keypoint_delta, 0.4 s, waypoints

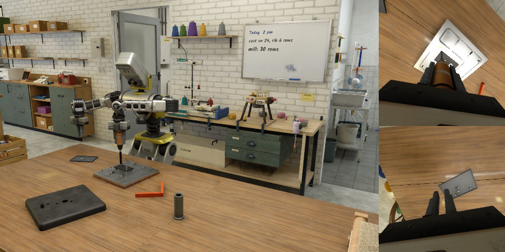R -705 524 1903, 0 100 -1, 92 0 -38, 14. L -388 489 1637, 0 100 0, 98 0 -20, 35. Base. Camera 666, 0 24 97, 100 0 0

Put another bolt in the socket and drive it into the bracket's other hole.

R500500500 L500505500465501507535501493 B500500500
